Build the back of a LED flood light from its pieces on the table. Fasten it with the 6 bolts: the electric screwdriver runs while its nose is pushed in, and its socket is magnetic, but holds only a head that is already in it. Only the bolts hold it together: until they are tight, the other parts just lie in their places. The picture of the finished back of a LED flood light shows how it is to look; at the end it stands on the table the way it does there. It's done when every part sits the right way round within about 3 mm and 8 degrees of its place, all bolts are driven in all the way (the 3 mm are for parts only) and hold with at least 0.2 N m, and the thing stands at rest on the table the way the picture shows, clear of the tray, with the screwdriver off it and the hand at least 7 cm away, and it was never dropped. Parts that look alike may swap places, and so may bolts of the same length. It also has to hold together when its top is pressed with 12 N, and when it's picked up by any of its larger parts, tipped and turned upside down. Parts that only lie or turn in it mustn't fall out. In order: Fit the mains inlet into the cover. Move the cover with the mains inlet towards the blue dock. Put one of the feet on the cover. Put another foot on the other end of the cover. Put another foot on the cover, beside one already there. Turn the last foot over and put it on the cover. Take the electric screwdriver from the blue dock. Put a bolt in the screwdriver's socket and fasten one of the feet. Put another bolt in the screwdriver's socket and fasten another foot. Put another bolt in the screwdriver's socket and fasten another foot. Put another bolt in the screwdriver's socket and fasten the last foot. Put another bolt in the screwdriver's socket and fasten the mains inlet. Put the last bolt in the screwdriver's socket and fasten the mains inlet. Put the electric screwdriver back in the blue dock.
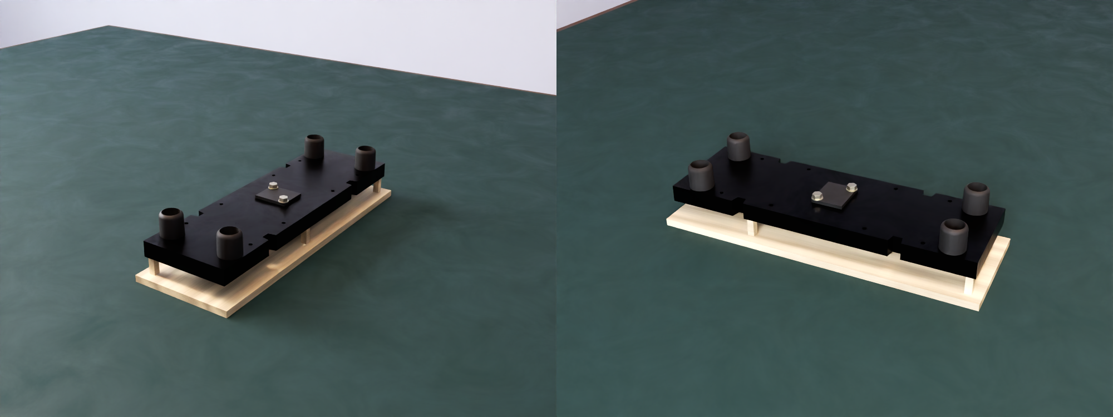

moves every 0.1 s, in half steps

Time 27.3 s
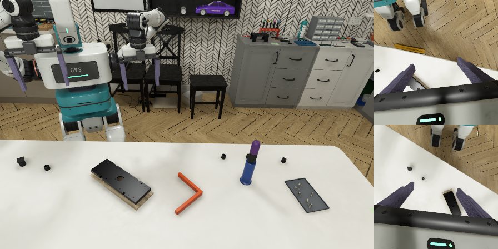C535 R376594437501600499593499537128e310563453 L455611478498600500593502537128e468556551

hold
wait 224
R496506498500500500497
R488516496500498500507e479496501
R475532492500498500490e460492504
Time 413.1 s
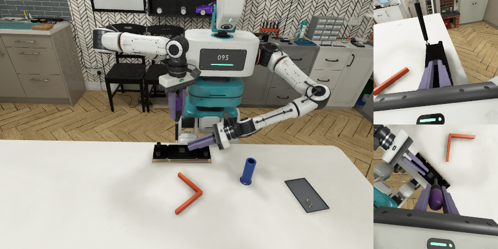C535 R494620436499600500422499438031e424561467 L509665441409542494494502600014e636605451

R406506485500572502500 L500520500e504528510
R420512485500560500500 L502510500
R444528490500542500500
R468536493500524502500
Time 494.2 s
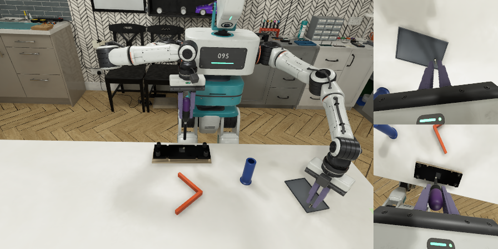C535 R503625443499600500401499489031e431573456 L622673374499600503560503420013e633586446

L508506506
L508504506
L508506506
L506508504
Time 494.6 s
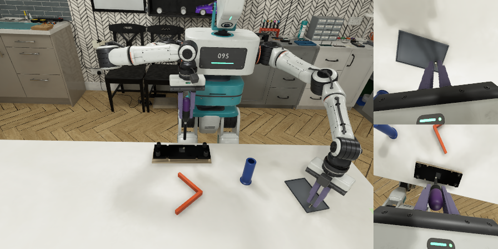C535 R503625443499600500401499489031e431573456 L623674376499600503560503420013e635586447

L506510504
L502510502
L500510502
L498508500
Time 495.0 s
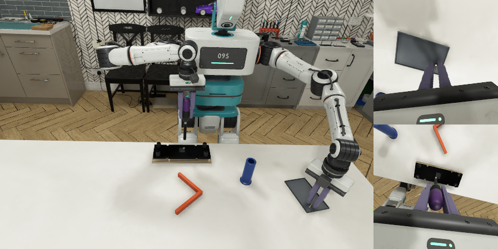C535 R503625443499600500401499489031e431573456 L624676376499600503560503420013e635587447

L500508500
L500510500
L500510500
L500506500
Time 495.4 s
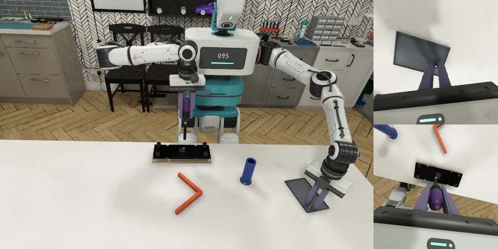C535 R503625443499600500401499489031e431573456 L624678376499600503560503420013e634588447

hold
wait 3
L500504500500502500487
hold
hold
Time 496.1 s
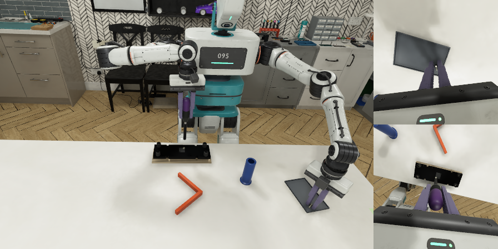C535 R503625443499600500401499489031e431573456 L624678376499600503559503420008e634588447

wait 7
L500502500
L500494500
L500482500500504500500
L504480502500526500500
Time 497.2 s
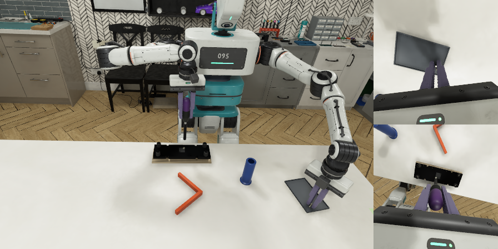C535 R503625443499600500401499489031e431573456 L624677376499600503559503419008e635587448

L504488504500554500500
L504500504500558500500e506494502
Re500500500 L502508502500546500500
L500512502500526500500
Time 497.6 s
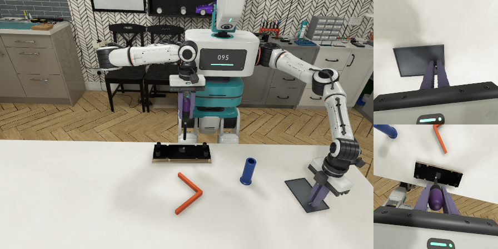C535 R503625443498600500401499489031e431573456 L624676377501600504524503403008e636586448

L500514500498510500500
L500514500
L500504500500500500514
L500500502500500500507
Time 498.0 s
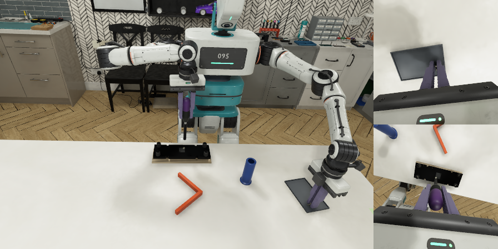C535 R503625443499600500401499489031e431573456 L624678377501600503520503402008e636587448

hold
hold
hold
hold
hold
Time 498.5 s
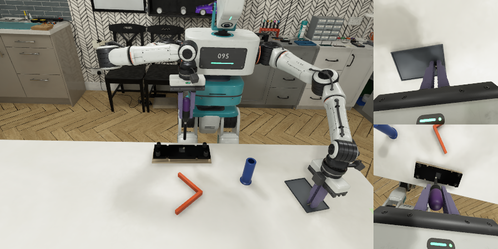C535 R503625443499600500401499489031e431573456 L624678377501600503520503402008e636587448

hold
hold
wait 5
L500496500
L500486500
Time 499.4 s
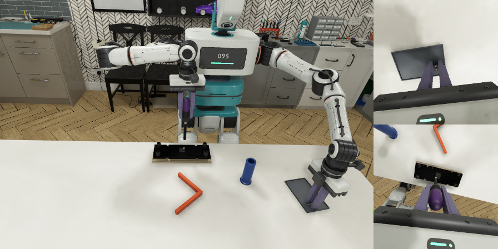C535 R503625443499600500401499489031e431573456 L624678377501600503520503402015e636587448

L498478498500500500497
L486474496500500500507
L478474493500500500505
L478482493
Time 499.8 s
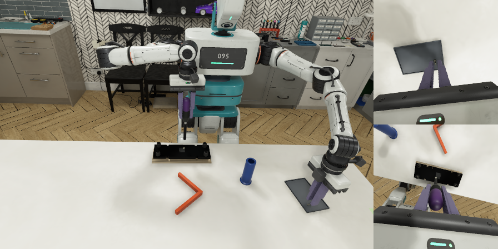C535 R503625443499600500401499489031e431573456 L621672376501600503520502402012e636584448

L484490497
L492496498
hold
hold
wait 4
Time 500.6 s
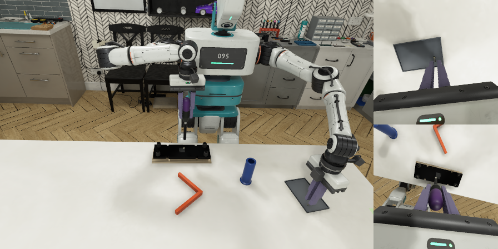C535 R503625443499600500401499489031e431573456 L620671376501600503520502402010e635584447

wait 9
L498502502
L498506502
L500510502
L500512500
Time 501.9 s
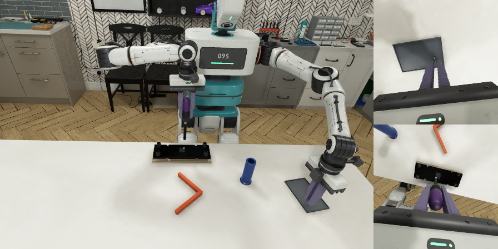C535 R503625443499600500401499489031e431573456 L620673376501600503520502402010e635584447

L498514500
L498512502
L500512502
L500510500
